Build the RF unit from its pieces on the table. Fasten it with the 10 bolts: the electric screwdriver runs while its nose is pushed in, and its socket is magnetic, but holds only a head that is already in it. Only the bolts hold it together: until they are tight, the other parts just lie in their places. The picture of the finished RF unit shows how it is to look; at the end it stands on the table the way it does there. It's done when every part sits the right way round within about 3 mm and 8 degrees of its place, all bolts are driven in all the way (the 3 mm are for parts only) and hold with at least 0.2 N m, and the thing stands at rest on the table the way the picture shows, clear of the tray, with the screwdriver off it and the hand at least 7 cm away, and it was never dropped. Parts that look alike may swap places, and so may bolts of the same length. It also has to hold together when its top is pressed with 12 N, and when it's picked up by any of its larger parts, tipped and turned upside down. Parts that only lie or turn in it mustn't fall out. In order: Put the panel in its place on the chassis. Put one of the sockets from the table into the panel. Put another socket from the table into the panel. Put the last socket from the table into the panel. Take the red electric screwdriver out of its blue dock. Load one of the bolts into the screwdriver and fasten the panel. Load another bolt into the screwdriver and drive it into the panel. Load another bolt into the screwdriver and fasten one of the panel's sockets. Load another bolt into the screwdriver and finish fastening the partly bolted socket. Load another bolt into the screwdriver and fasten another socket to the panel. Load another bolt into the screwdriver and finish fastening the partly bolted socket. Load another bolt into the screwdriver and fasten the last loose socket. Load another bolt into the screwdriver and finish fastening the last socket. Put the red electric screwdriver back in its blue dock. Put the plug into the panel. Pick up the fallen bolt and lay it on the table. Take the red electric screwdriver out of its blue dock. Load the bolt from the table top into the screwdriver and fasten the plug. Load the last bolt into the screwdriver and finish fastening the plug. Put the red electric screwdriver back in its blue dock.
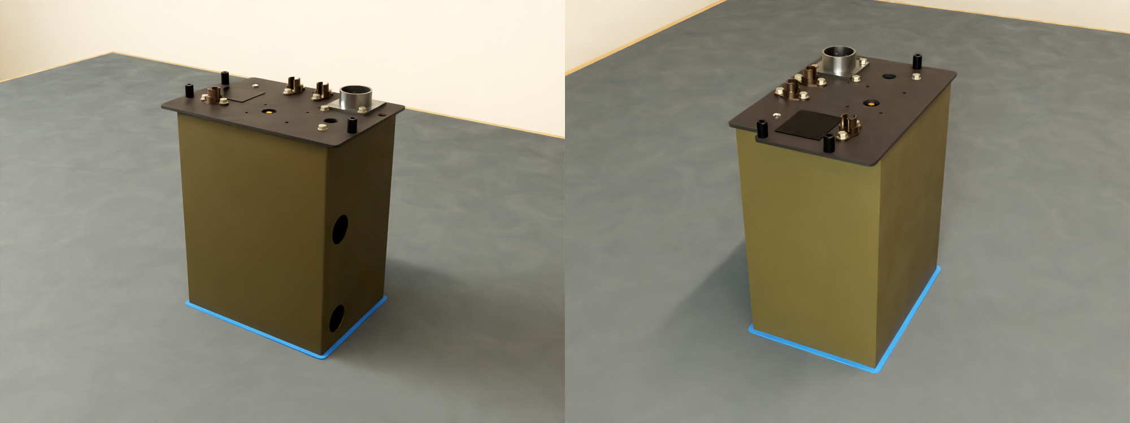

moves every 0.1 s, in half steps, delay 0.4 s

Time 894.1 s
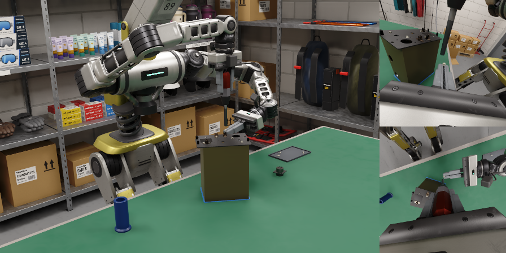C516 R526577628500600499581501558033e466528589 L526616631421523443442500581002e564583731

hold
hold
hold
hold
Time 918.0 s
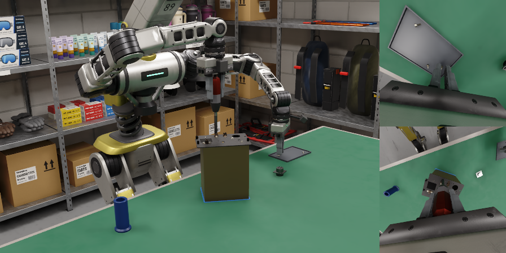C516 R516577608499600500581501558033e452530575 L582651671500600500455500411010e563574736

hold
hold
hold
hold
hold
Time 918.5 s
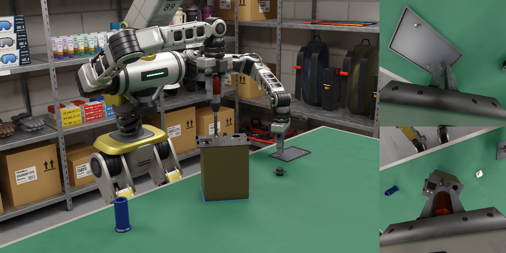C516 R516577608500600499581501558033e452530575 L582651671500600500455500411010e563574736

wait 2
R500502500
R500504500
R500506502
R500508502
R500508502
R502508502
hold
R500508500
hold
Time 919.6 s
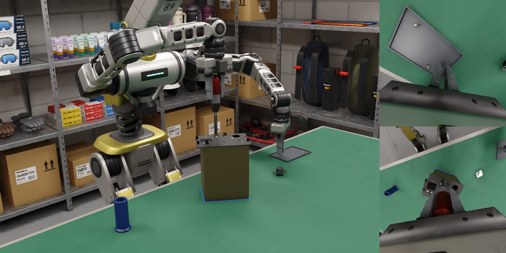C516 R516577608500600499581501558033e452530575 L582651671500600500455500411010e563574736

hold
hold
hold
hold
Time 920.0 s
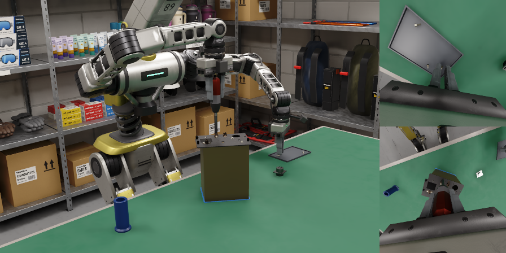C516 R516578608500600499581501558033e453530575 L582651671500600500455500411010e563574736

hold
hold
R502508500
hold
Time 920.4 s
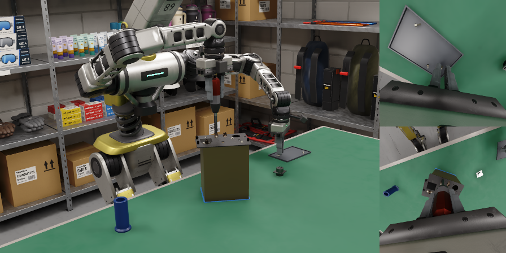C516 R516578608500600499581501558033e452530575 L582651671500600500455500411010e563574736

R500510500
hold
hold
R502508502
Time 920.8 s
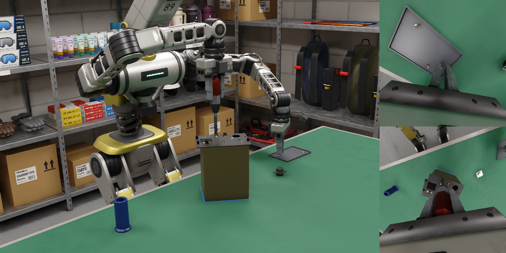C516 R516578608500600499581501558033e452530575 L582651671500600500455500411010e563574736

hold
hold
R500508502
hold
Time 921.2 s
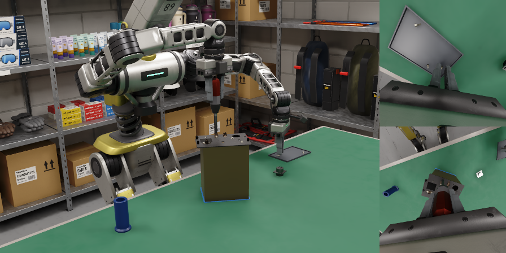C516 R516578608500600499581500558033e452530575 L582651671500600500455500411010e563574736

R502508502
R502510502
hold
hold
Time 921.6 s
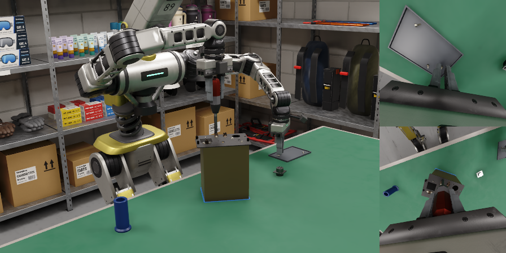C516 R516578608500600499581501558033e453530575 L582651671500600500455500411010e563574736

hold
hold
R502508502
hold
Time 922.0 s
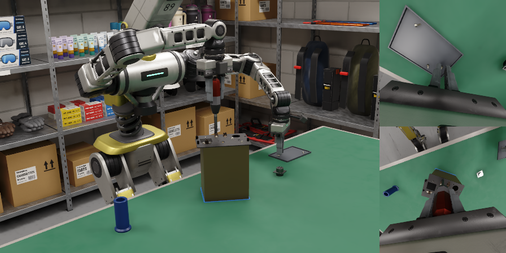C516 R516579608500600499581501558033e453531575 L582651671500600500455500411010e563574736

hold
hold
hold
hold
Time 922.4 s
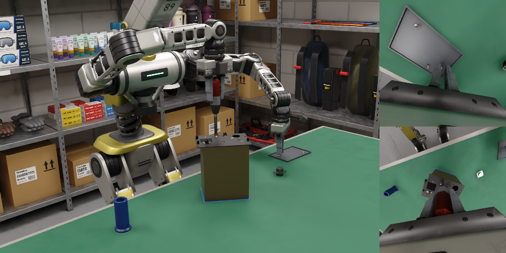C516 R516579608500600499581501558033e453531575 L582651671500600500455500411010e563574736

hold
hold
hold
hold
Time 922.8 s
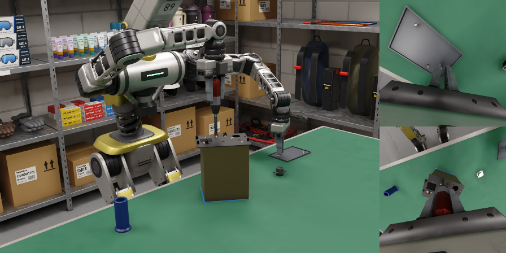C516 R516579608500600499581501558033e453531575 L582651671500600500455500411010e563574736

hold
hold
hold
hold
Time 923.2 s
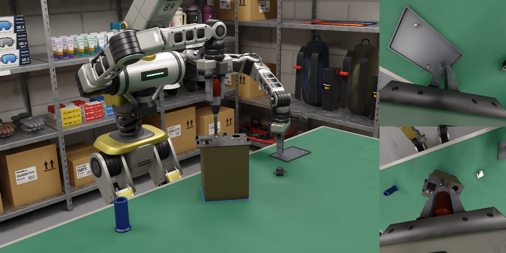C516 R516579608500600499581501559033e453531575 L582651671500600500455500411010e563574736

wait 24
L500502500
R502504502 L500504500
R500502502 L500508500
R500496500 L500512500
R500492500 L500514500
R500488500 L500512500
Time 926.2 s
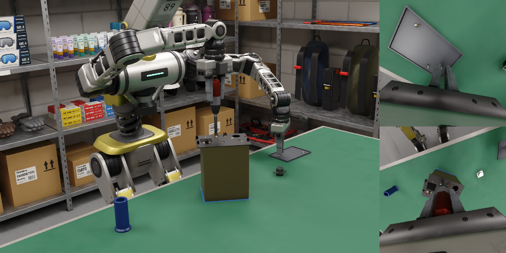C516 R516579608500600499581501558033e453531575 L582651671500600500455500411010e563574736

R500480500 L500508498
R500470502
R500468500 L500502500
R502472500
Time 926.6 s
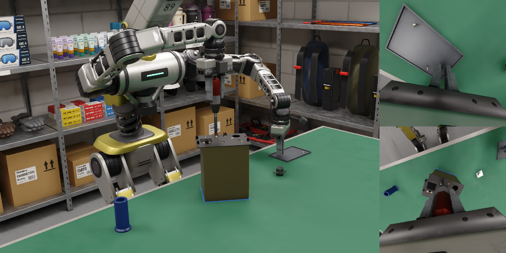C516 R516578608500600499581501558033e452530575 L582653671500600500455500411010e563575736

R502480500
hold
hold
hold
